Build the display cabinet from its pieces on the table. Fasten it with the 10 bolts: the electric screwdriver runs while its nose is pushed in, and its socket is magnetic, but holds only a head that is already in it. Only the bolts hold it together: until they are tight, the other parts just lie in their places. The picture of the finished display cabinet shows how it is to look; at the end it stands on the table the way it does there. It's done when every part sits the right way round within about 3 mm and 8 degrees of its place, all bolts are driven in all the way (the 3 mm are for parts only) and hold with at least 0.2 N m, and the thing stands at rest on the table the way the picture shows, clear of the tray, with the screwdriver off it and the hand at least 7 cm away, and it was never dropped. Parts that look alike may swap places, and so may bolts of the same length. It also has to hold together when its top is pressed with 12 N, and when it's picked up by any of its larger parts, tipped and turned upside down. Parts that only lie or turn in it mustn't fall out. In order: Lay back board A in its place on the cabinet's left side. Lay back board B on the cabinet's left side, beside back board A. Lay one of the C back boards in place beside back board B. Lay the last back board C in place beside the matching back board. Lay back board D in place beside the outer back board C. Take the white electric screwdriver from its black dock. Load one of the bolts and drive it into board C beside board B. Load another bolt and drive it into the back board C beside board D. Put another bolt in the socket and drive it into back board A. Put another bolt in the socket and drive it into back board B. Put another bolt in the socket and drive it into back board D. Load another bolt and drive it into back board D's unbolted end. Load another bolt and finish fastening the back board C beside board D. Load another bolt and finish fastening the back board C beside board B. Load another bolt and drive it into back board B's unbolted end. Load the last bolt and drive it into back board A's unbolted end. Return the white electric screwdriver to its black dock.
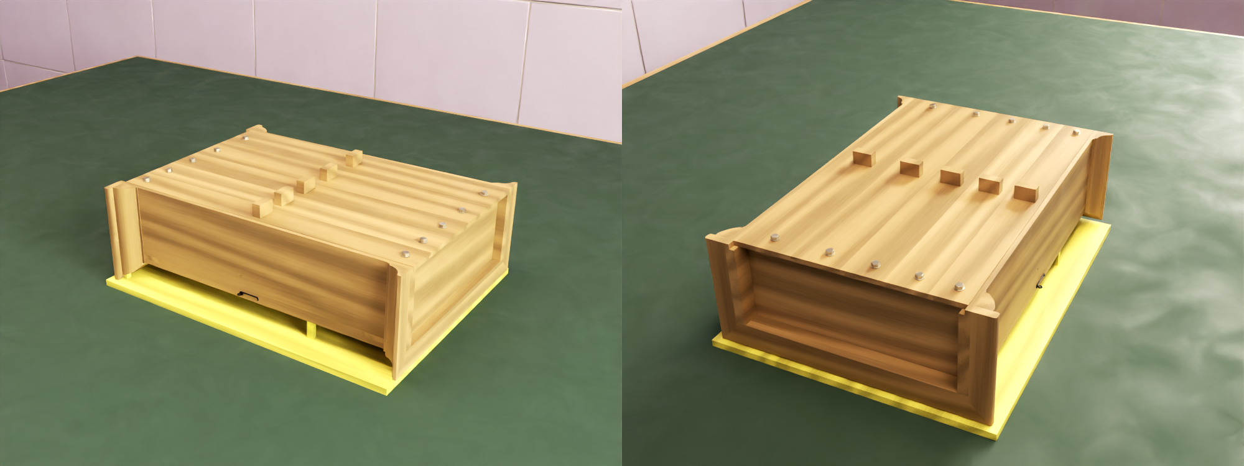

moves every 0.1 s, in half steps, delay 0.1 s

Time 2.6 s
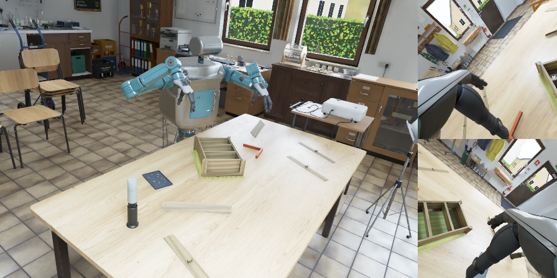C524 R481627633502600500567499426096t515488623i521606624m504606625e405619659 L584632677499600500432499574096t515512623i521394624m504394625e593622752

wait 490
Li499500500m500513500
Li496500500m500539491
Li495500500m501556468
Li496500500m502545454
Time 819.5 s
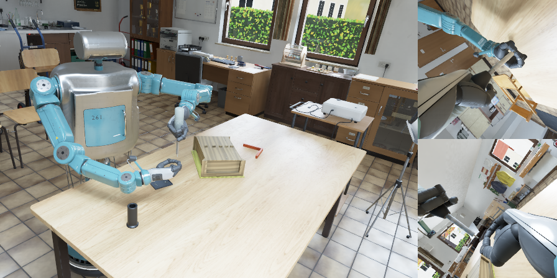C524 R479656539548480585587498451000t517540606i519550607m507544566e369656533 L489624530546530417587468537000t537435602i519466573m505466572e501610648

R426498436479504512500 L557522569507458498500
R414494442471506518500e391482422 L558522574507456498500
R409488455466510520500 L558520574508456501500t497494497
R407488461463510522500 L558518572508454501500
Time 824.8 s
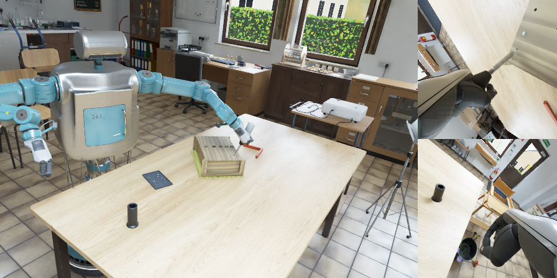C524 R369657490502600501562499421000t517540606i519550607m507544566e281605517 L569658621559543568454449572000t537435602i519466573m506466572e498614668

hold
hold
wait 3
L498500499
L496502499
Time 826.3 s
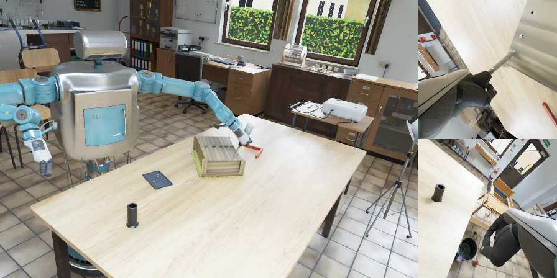C524 R369657490502600501562499421000t517540606i519550607m507544566e281605517 L568661621559543568454448572000t537435602i519466573m505466572e498615668

hold
Lm501492480
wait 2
L497498501499500497500
L489492503495500490500
L479488506494500481500
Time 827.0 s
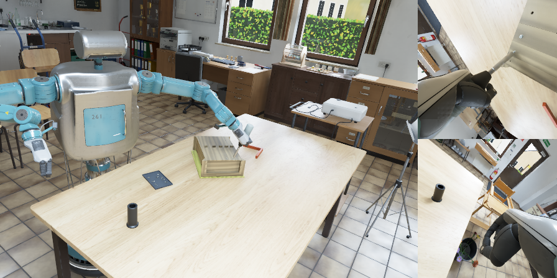C524 R369657490502600501562499421000t517540606i519550607m507544566e281605517 L568660621560542568453450573000t537435602i519466573m505466572e498615670

L474488508492500472500
L470490509493500470500
L470490507492500474500
L475494506492500479500
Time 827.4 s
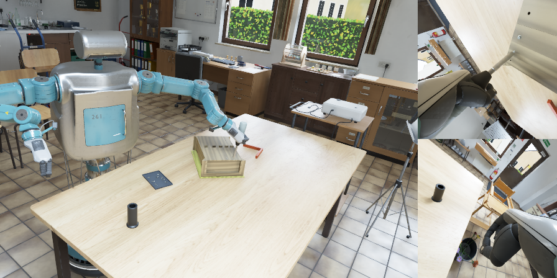C524 R369657490502600501562499421000t517540606i519550607m507544566e281605517 L562658623568533566444464575000t537435602i519466573m505466572e496614676

L486502504496500488500
L496508501
L499510497502498501500
L498512499
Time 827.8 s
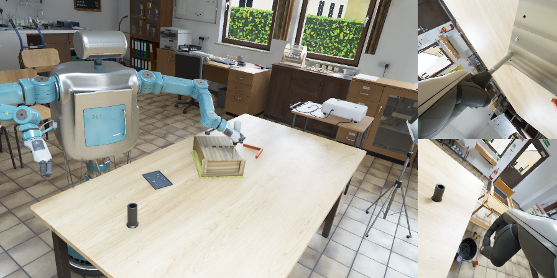C524 R369657490502600501562499421000t517540606i519550607m507544566e281605517 L560658624570529565442471576000t537435602i519466573m505466572e495615676

R500502500 L500514500t497495497
L500514500m502492480
hold
hold
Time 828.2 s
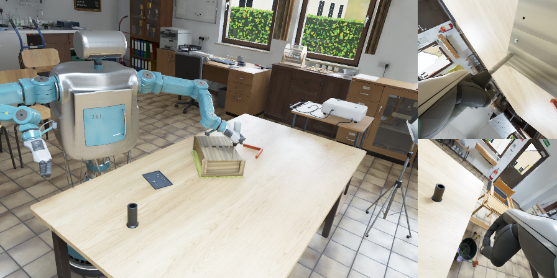C524 R369657490502600501562499421000t517540606i519550607m507544566e281605517 L560659624570529566441471575000t537435602i519466573m505466572e495615676

hold
hold
hold
hold
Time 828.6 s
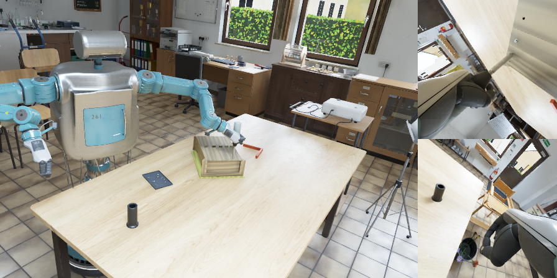C524 R369657490502600501562499421000t517540606i519550607m507544566e281605517 L560659624569530566441471575000t537435602i519466573m506466572e495615676

Lm501492480
L499510497
hold
hold
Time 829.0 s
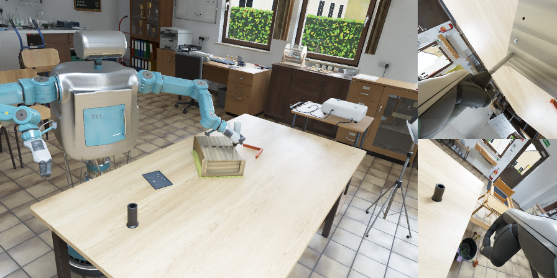C524 R369657490502600501562499421000t517540606i519550607m507544566e281605517 L560659624569529566441471575000t537435602i519466573m505466572e495615676

hold
L498510499t497494497
hold
L500510500
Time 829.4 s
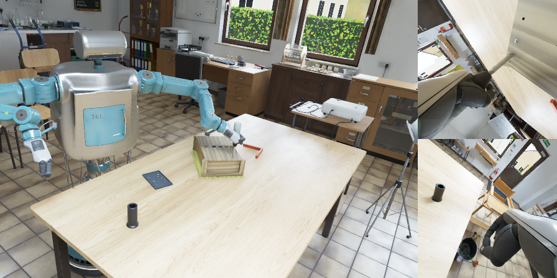C524 R369657490502600501562499421000t517540606i519550607m507544566e281605517 L560659624569529566441471575000t536435602i519466573m505466572e495615676

hold
hold
hold
hold
